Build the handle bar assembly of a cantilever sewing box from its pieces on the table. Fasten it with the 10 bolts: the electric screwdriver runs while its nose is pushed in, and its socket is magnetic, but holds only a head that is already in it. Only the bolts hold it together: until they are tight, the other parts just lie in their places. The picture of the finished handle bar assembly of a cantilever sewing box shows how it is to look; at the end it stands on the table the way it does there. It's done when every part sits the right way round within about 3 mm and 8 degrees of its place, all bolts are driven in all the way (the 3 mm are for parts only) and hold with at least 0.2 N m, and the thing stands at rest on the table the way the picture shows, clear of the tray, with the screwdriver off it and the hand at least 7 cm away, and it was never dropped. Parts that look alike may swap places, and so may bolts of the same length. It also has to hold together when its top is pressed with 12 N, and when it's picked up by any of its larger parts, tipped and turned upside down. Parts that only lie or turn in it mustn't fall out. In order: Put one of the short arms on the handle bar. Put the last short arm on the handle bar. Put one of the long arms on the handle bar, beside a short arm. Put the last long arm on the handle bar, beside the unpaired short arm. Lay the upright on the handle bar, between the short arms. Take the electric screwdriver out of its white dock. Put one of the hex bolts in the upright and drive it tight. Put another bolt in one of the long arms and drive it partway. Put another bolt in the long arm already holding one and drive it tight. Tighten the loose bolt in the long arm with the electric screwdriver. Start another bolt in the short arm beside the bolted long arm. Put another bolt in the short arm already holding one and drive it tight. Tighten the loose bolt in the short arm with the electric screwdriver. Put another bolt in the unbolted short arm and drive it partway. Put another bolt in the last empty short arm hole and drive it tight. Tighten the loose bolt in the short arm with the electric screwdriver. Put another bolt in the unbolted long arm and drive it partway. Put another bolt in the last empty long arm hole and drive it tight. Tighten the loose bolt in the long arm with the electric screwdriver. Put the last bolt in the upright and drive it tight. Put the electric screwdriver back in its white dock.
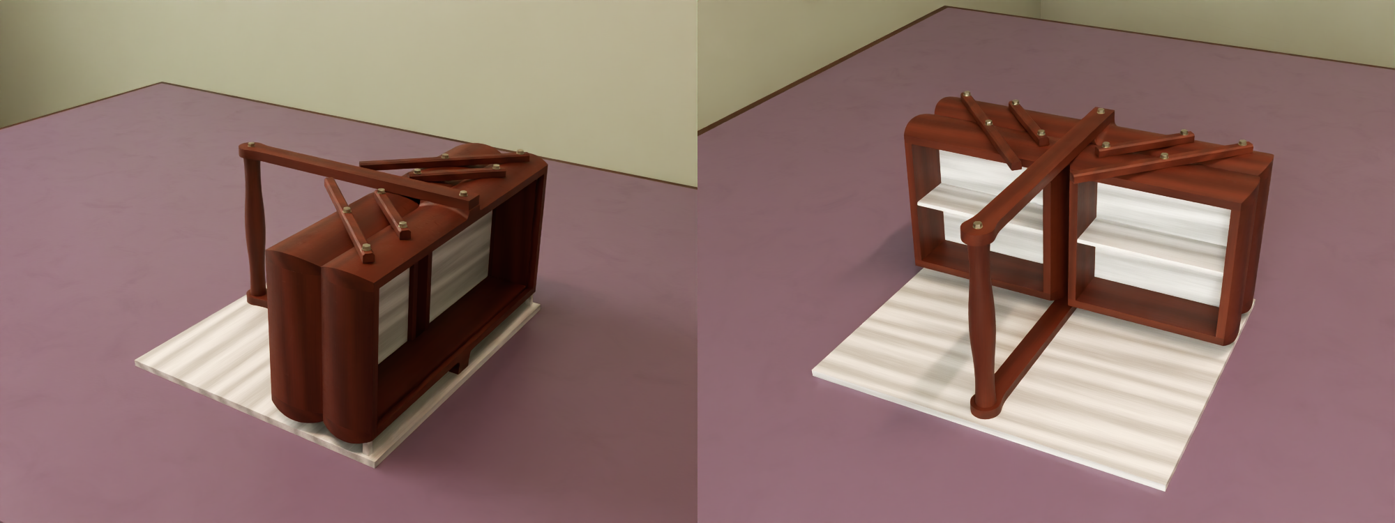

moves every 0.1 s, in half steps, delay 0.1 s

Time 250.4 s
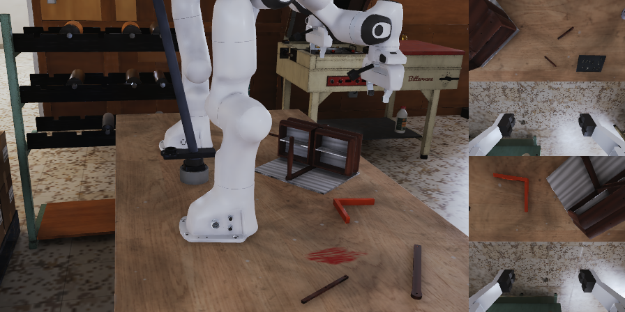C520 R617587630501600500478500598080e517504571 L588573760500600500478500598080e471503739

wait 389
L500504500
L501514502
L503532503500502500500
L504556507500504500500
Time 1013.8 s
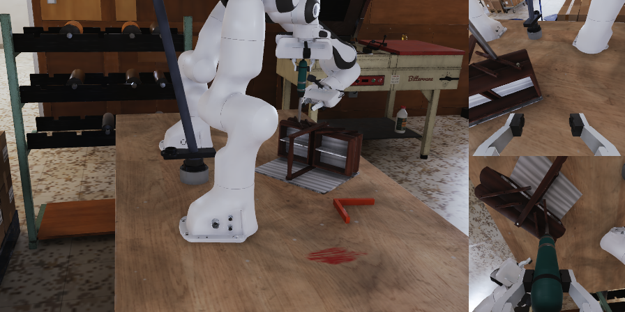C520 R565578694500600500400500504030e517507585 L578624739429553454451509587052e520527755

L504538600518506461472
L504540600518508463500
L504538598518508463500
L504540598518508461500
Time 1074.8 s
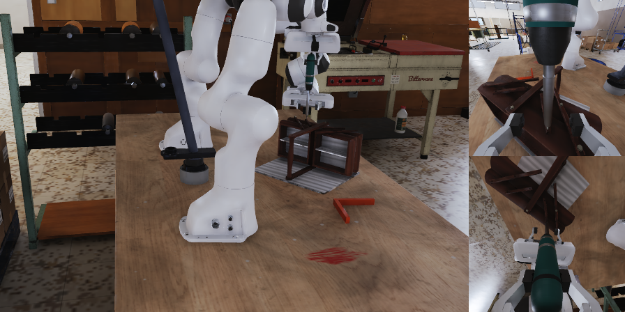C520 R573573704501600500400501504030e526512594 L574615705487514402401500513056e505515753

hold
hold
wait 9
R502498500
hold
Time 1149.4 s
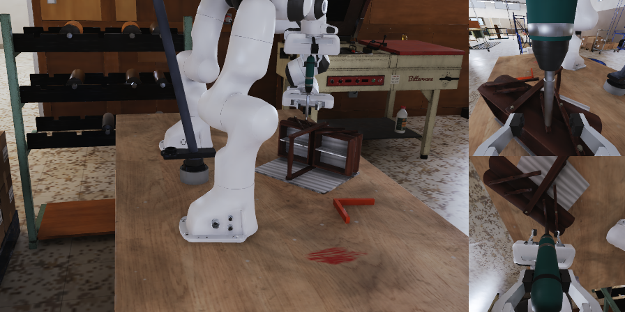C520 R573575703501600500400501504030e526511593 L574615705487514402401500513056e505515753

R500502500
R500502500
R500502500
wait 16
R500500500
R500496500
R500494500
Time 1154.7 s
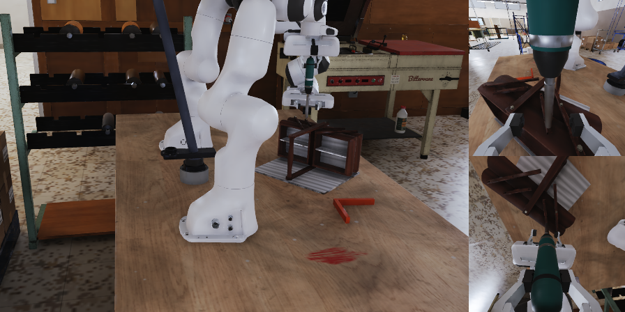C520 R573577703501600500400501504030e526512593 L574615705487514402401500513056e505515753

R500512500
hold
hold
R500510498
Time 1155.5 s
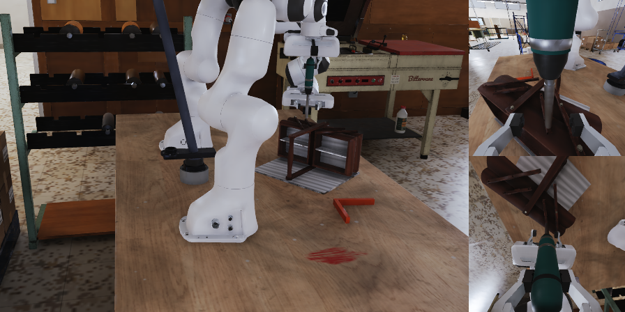C520 R573577703501600500400501504030e526512593 L574615705487514402401500513056e505515753

hold
hold
hold
hold
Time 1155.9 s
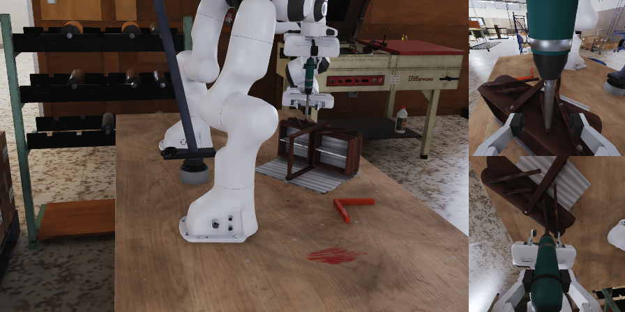C520 R573577703501600500400501504030e526512593 L574615705487514402401500513056e505515753

R500506500
R500502500
R500498500
R500496500
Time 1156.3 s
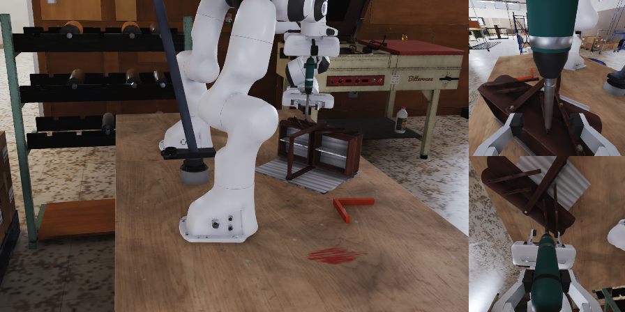C520 R573577703501600500400501504030e526512593 L574615705487514402401500513056e505515753

R500496500
hold
hold
hold
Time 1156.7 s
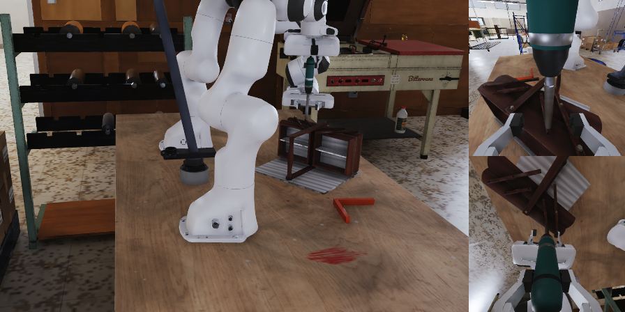C520 R573576703501600500400501504030e526512593 L574615705487514402401500513056e505515753

hold
hold
hold
hold
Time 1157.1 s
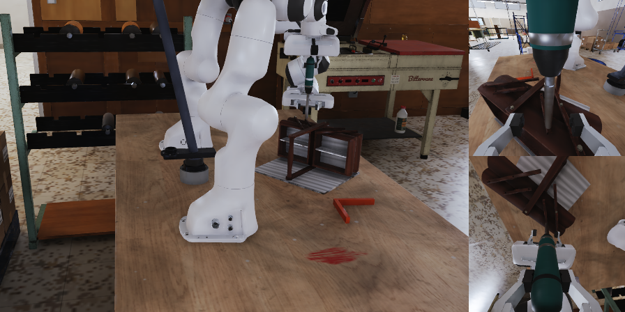C520 R573576703501600500400501504030e526512593 L574615705487514402401500513056e505515753

hold
hold
hold
hold
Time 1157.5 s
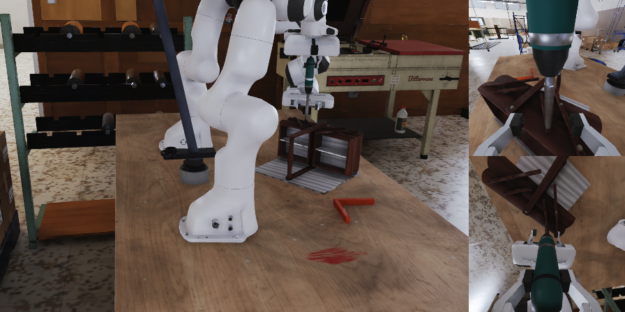C520 R573576703501600500400501504030e526512593 L574615705487514402401500513056e505515753

hold
hold
hold
hold
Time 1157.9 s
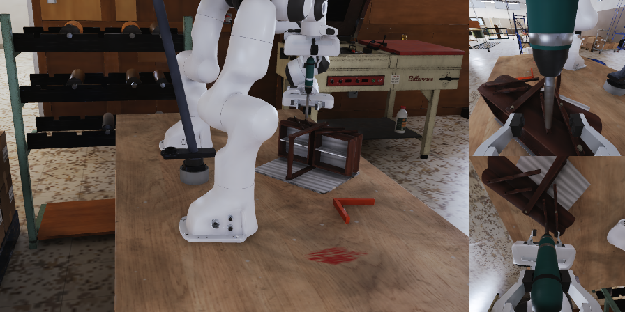C520 R573576703501600500400501504030e526512593 L574615705487514402401500513056e505515753

hold
hold
hold
hold
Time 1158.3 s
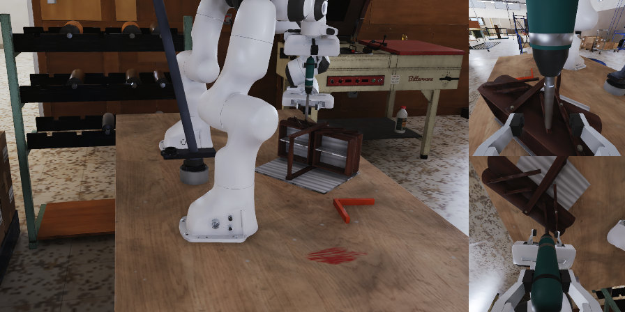C520 R573576703501600500400501504030e526512593 L574615705487514402401500513056e505515753

hold
hold
hold
R500492500 L502498509
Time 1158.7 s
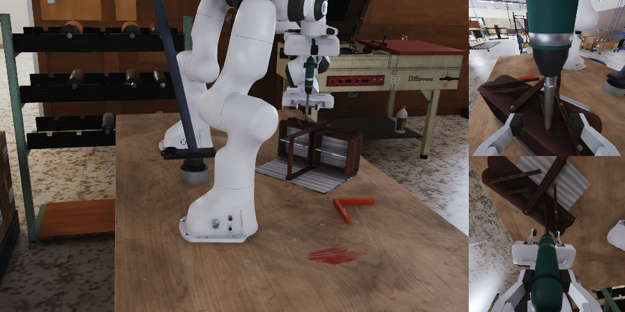C520 R573576703501600500400501504030e526512593 L574615705487514402401500513056e505515753

R500484500 L503494521
R500472500 L504488542
R500470500 L505486561502500499500
R500476500 L510500583506500491500
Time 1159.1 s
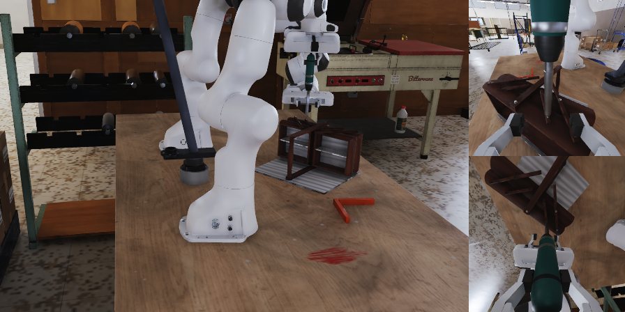C520 R573573703501600500400501504030e526511593 L575613711487514402401501513056e504514754

R500484500 L511518596514504485500
R500490500 L508534601523506475500
L508538601531508467500
L508540601536512462500
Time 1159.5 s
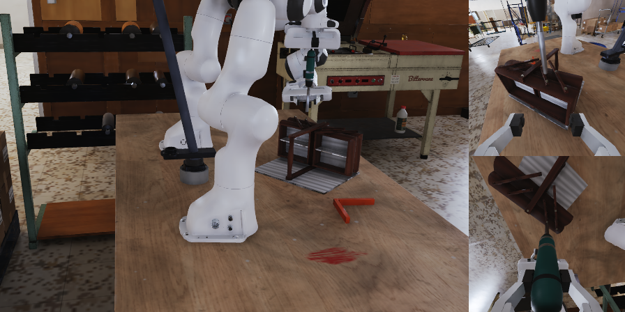C520 R573570703501600500400501504030e525511593 L576617731488528405402513516056e504515759

L508540601539516460460
L509540601538518462460
L509542603540520465460
L509540601540522465463
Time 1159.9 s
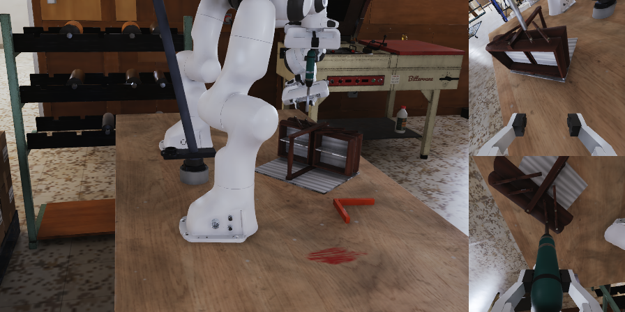C520 R573570703501600500400501504030e525511593 L578626753489555417412533533043e503515761

L510538599541524467500
L509542601541526469500
L509544603540528471500
L508542605542530473500
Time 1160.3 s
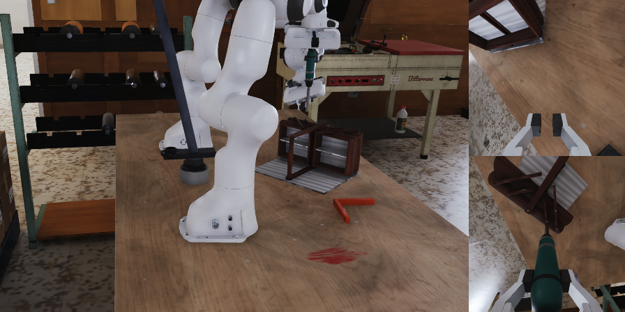C520 R573570703501600500400501504030e525511593 L580634775492578438429539558014e504516762

L511538604543532476500
L511538604543534478500
L511538602542534480500
L511538604542534482500
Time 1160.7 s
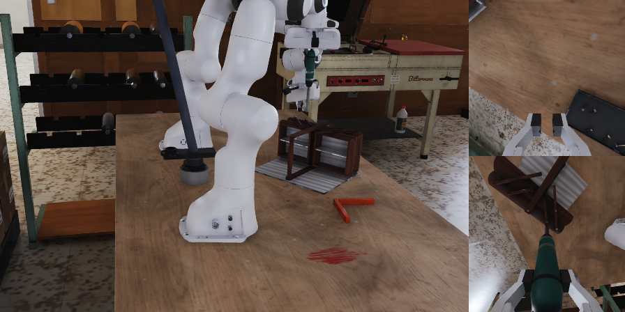C520 R573570703501600500400501504030e525511593 L582643797495593464452529583014e506519765

L508540605543536486500
L506542607538532489500
L508542599531526491500
L507544580522516495500
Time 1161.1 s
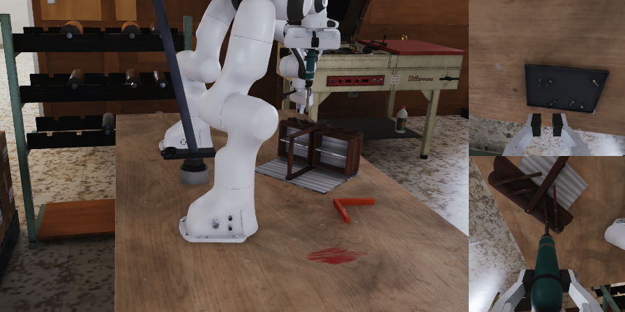C520 R573570703501600500400501504030e525511593 L583651819498600491476508597014e510524770

L507544555513508497500
L505538528507504498500
L502528509
L502514500
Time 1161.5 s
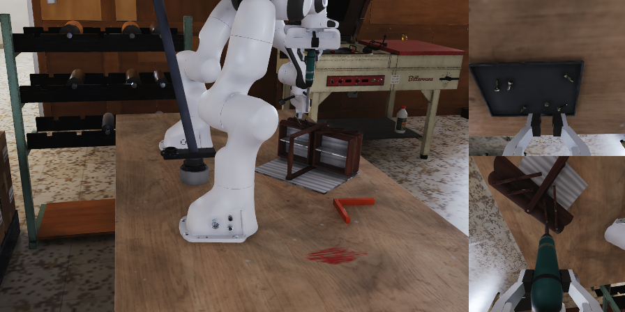C520 R573570703501600500400501504030e525511593 L584659830500600499483501598014e515531775

hold
hold
L500500498
hold
hold
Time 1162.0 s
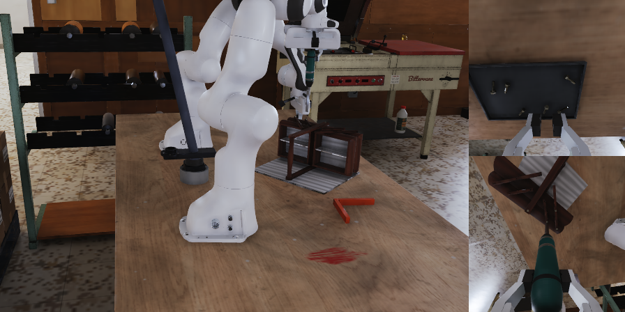C520 R573570703501600500400501504030e526511593 L584661829500600500483500598014e516532775

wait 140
L500500500500502500500
L504504501500514500500
L508508502500526500500
L510512501500532500500
L510512501500532500500
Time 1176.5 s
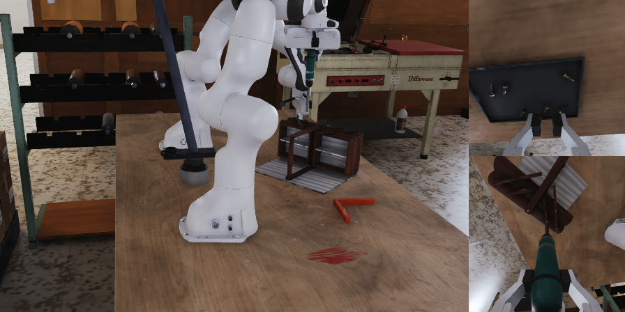C520 R573570703501600500400501504030e525511593 L585661830500600500492500600014e516533776

L506512500500520500500
L501510502
L500510500
L500508500
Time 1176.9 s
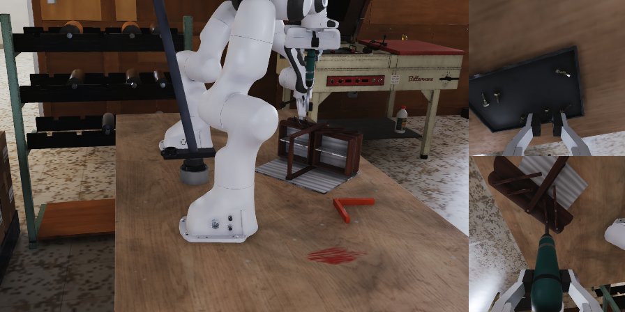C520 R573570703501600500400501504030e525511593 L586664830500600500508500600014e517535778

L500506500
L500504500
L500506500
hold
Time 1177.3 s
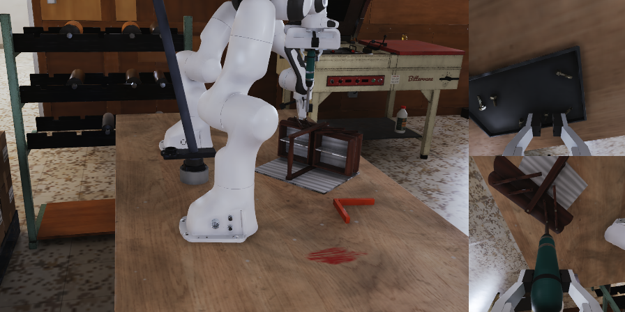C520 R573570703501600500400501504030e525511593 L586665830500600500507500600014e517536778

L500504498
L500504500
hold
L500502500
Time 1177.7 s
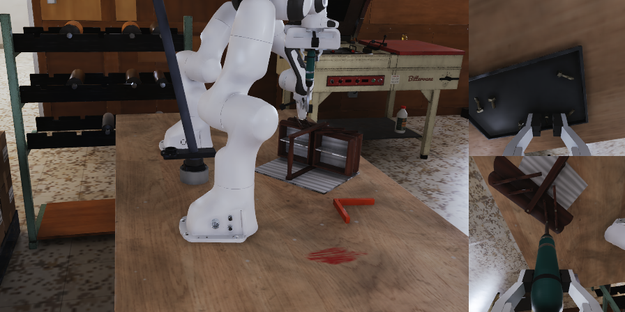C520 R573570703501600500400501504030e525511593 L586666830500600500507500600014e518537778

L502502500
hold
L500502500
hold
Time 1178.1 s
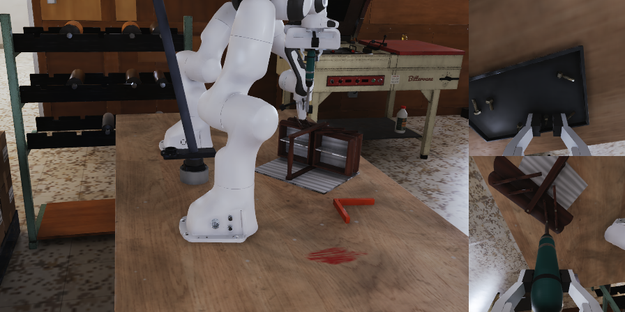C520 R573570703501600500400501504030e525511593 L586667830500600500507500600014e518537779

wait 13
L500498500
hold
L500498500500502500486
hold
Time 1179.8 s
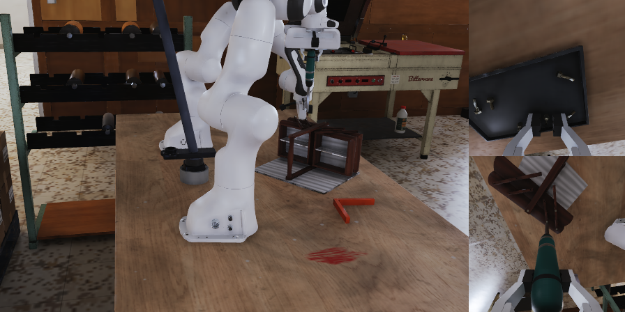C520 R573570703501600500400501504030e525511593 L586666830500600500507500600014e518537779

L500500500500500500500
hold
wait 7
Le494500507
hold
